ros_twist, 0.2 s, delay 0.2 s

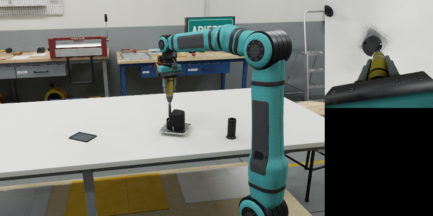R 602 250 224, 1 0 -100, -34 94 0, 37. Camera -814 509 607, 94 -15 -32, -16 -99 -2

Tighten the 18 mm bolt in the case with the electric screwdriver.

twist: {linear: {x: -0.001, y: 0.001, z: -0.008}, angular: {x: 0.00, y: 0.00, z: 0.00}}
gripper: {position: 0.027}
